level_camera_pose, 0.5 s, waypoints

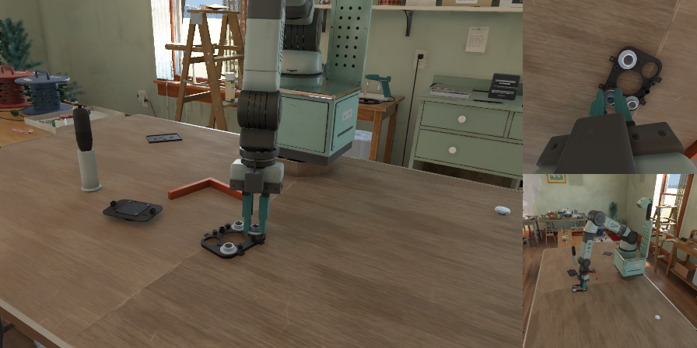R -2 378 688, -2 99 -10, -99 0 15, 19. Camera 414, 1 37 93, 100 -3 0
R500595422498599490401500515019

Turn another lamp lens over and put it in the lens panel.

R500596422498599490401500516015
